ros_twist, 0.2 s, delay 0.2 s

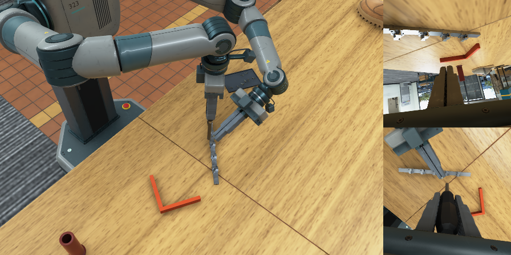R 682 -37 261, -1 -1 -100, 63 -78 0, 29. L 688 2 100, -23 -85 -48, 95 -30 7, 2. Base. Camera 1058 -569 1020, -39 47 -79, 76 65 0

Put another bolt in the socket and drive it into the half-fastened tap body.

right_twist: {linear: {x: 0.000, y: 0.000, z: 0.000}, angular: {x: 0.00, y: 0.00, z: 0.00}}
right_gripper: {position: 0.019}
left_twist: {linear: {x: 0.000, y: -0.004, z: 0.004}, angular: {x: 0.00, y: 0.00, z: 0.00}}
left_gripper: {position: 0.000}
cmd_vel: {linear: {x: 0.000, y: 0.000}, angular: {z: 0.00}}
